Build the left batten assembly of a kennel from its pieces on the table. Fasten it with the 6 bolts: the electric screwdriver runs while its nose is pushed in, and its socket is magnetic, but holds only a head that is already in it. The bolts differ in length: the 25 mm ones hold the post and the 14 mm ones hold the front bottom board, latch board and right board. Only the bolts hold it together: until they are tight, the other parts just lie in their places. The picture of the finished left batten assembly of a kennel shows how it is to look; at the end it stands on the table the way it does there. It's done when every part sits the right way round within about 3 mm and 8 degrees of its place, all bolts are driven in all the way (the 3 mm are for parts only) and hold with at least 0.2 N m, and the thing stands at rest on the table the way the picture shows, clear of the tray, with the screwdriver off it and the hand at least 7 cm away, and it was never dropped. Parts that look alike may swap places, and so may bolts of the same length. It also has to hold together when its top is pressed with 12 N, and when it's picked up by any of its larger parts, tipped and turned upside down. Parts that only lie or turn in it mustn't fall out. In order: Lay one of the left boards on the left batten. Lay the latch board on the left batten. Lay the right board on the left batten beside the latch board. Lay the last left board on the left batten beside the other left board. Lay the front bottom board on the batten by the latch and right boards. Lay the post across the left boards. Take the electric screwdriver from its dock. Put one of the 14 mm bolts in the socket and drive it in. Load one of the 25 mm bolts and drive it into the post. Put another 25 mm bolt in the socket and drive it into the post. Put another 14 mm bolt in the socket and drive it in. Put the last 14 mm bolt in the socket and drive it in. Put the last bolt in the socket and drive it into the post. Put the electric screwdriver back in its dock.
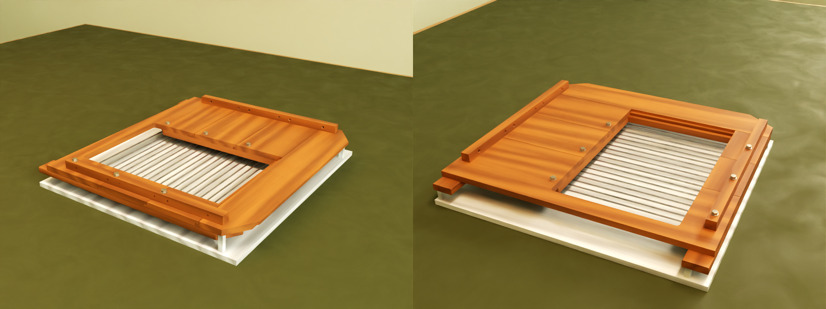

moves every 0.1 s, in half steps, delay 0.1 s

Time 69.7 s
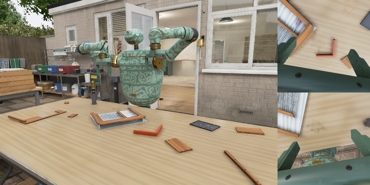C511 R432536617500600500416500554110e380483668 L524524552501600499583499444110e588467586

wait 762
L504500501
L511500497500502500500
L523500494499506502500e519510507
R501498502 L536502491499510504500e529516515
L544504492499512504500e537522517
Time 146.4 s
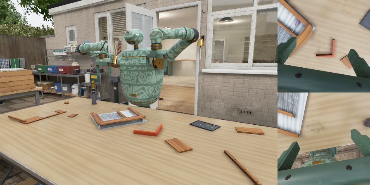C511 R432536617500600500416500554110e380484668 L527524551500600499582500442110e592469588

L550510491501516504500e543530516
L555516491500522506500e547540518
L555526495502526509500e547550518
L551534498504532509500e546560515
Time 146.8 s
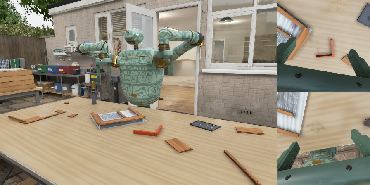C511 R432536617500600500416500554110e380484668 L538527549495600500573504432110e602478591

L541542501503540511500e539566509
L528550504503546511500
L512556508501554513500
L495558509501562513500e511582484
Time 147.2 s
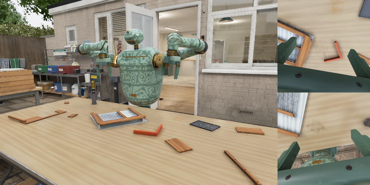C511 R432536617500600500416500554110e380483668 L545536549486599505549511413110e609494592

L476556510499568512500e497582474
L459554511497574512500
L447548512495578511500e473572457
L438538512491580510500e461558454
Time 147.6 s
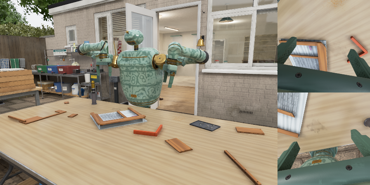C511 R432536617500600500416500554110e380483668 L540548552481597512499512401110e607510585

L432526514487582509500e452542449
L428522511486582504500e446532447
L429512507485580502500e441518450
L436502507484576499500e442504456
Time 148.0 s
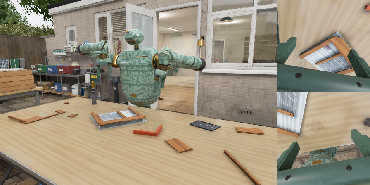C511 R432536617500600500416500554110e380483668 L526554553485598514442503419110e595517574

L445498509482570497500e445494459
L453496505483562495500e450488465
L458494502483554493500e456486471
L466490501485544494500
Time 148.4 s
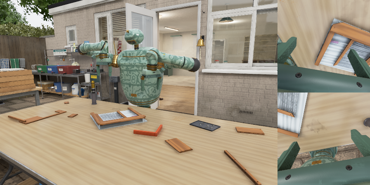C511 R432536617500600500416500554110e380483668 L515554554494599508410498456110e584515567

L476490504487536494500e471484485
L485494502491526495500
L492494500494516498500
L496500501
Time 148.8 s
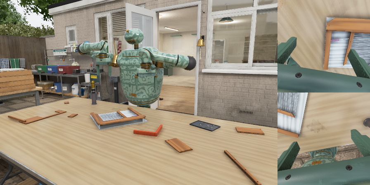C511 R432536617500600500416500554110e380483668 L510552554499600500402499479110e579513564

hold
L500498500500500500500
L502498501
hold
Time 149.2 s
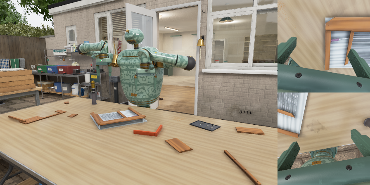C511 R432536617500600500416500554110e380483668 L510552554499600500402499481110e579513564

hold
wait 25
R498500499
R491508495500506500500
R482518489500512500497
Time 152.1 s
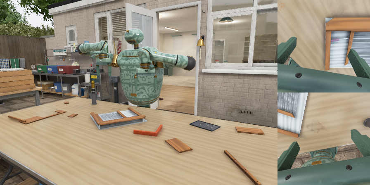C511 R431537617500600500417500556110e380483668 L510552554499600500402499481110e579513564

R470528481500520500500
R458536473500528500497
R445548466500536500500
R434556460499542502497
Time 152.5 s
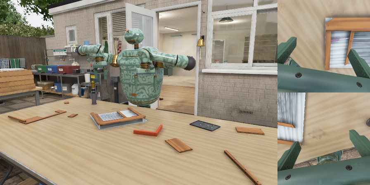C511 R423544611500600501429500571104e378488668 L510552554499600500402499481110e579513564

R433560458499542502500
R433560458498542501497
R434560460498542501500
R432558462498544501497
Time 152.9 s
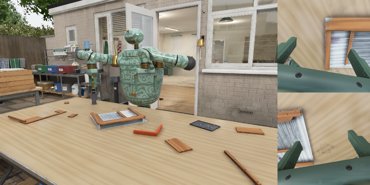C511 R408557602500600500454500589098e377497667 L510552554499600500402499481110e579513564

R432558460500544500500
R431558457499542502497
R433558458498542501500
R435558459498544501497
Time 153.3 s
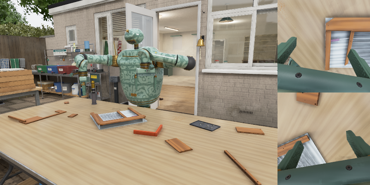C511 R394570593500600501484499599092e377505663 L510552554499600500402499481110e579513564

R437560457498542501500
R439560458498540501500
R446562464498534501500
R458560471499528502497
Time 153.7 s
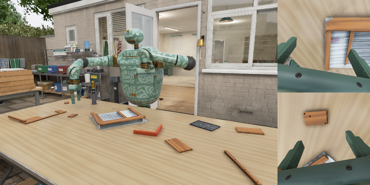C511 R381583585500600501513499599089e382514656 L510552554499600500402499481110e579513564

R474554482499518502500
R486546490498510501500
R495534496
R498522499
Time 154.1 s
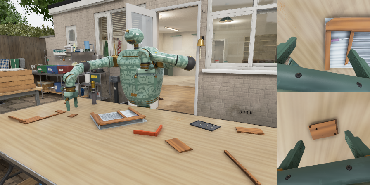C511 R377593583500600500522500598086e385520653 L510552554499600500402499481110e579513564

hold
hold
hold
R499498502500502500500
hold
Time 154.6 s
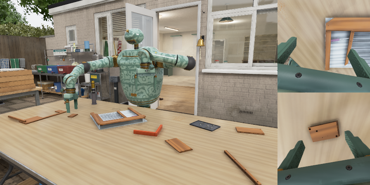C511 R377594582500600500522500598086e385521653 L510552554499600500402499481110e579513564

hold
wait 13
R502500501500500500503
R500510500
R500524500500498500492
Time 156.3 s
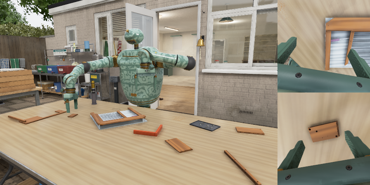C511 R377594582500600500523500597089e386521652 L510552554499600500402499481110e579513564

R500534500
R499538502
R499530502
R498518501e498516501
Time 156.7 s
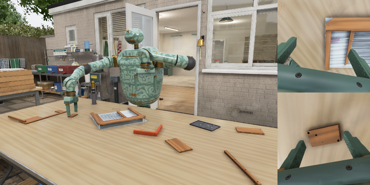C511 R377602583500600500522500598081e388526651 L510552554499600500402499481110e579513564

Le501494498
hold
R500496500
R501498502500500500483
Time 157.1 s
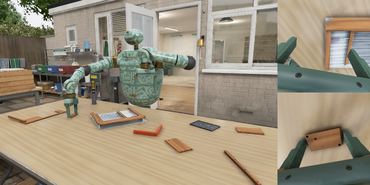C511 R377603582500600500522500598081e387527651 L510552554499600500402499481110e579512564

hold
hold
hold
hold
R500500500500500500496
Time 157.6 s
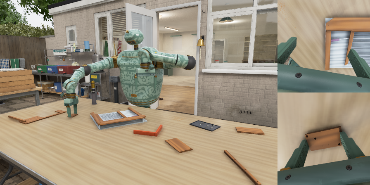C511 R377603583500600500522500598067e387527651 L510552554499600500402499481110e579512564

hold
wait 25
R499492502 L495500505501496502500
R499484502 L489500509505494505495
R501466502 L480502513509488511500
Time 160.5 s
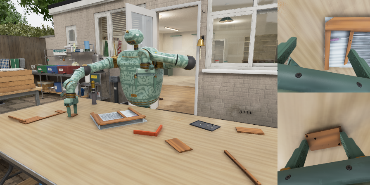C511 R377602583500600500522500598067e386526652 L509552555497600501402498479105e579513564

R504450501 L470502518515482519495
R508434502497498495500 L460502524520474524500
R516424502493494490500 L454502529524470526496
R532416505487490482500 L449502531528468527500
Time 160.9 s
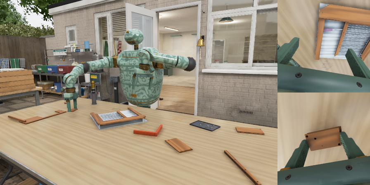C511 R378589583503600498520502598067e382519655 L501553559481597513409487461096e580515564

R548414507480488476500 L447502533530470527495
R560412507475484470500 L447500533532470526500
R569412505473480465500 L447500533534470526496
R573412506469480462500 L447500533537472525500
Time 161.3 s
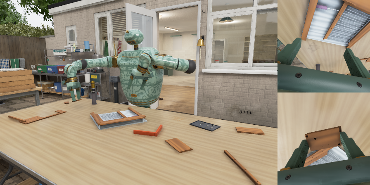C511 R390571584524596483510515598067e375514666 L489554566459587527423483439087e581520565

R575410507467480463500 L449500531537474523495
R577408507464480465500 L449500531540474522500
R577408505464482465500 L449500531542476520495
R575408507464484467500 L452498530542478520500
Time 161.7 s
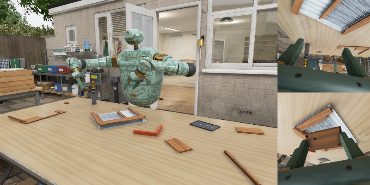C511 R406553586549580466504537593067e371516676 L478554572441570540438492422077e580525566

R573406506462484466500 L452498530543478518496
R573404506459484468500 L452498530545480519500
R573404506459486468500 L452498530545482517495
R571402506459488470500 L452498528545486517500
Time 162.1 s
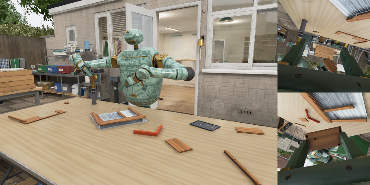C511 R421533587569556453505560580067e370521682 L468553578426547549450511414068e578533567

R569402505457490469500 L450498529548488516495
R569402507457492469500 L451496527548490516500
R568402511457494469500 L453496526548490516497
R561410511458494471500 L460496524544492515500
